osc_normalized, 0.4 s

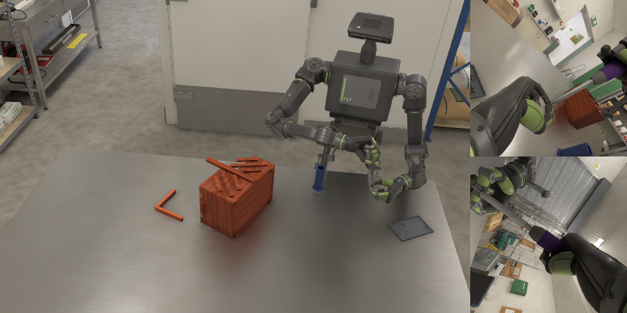R 549 134 1059, 73 68 -9, -67 73 13, 0, tips 35 64 102, 20 37 69, 6 35 69, -9 32 64, -20 38 55. L 481 123 884, 14 -99 -5, -99 -15 8, 0, tips 18 -40 105, 19 -52 107, 7 -45 63, -10 -43 56, -22 -42 51. Base. Camera 1996 96 2090, -76 -27 -60, -34 94 1

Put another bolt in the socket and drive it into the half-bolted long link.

[0.003, -0.001, -0.001, 0.000, 0.000, 0.000, 1.00, -0.003, 0.008, -0.006, 0.000, 0.000, 0.000, -0.009, -0.006, 0.000, 0.000, 0.000, 0.000, -0.002, -0.001, -0.006, 0.000, 0.000, 0.000, 0.000, 0.000, 0.000, 1.00, 0.000, 0.000, 0.000, 0.000, 0.000, 0.000, 0.000, 0.000, 0.000, 0.000, 0.000, 0.000, 0.000, 0.000, 0.000, 0.000, 0.000, 0.000]
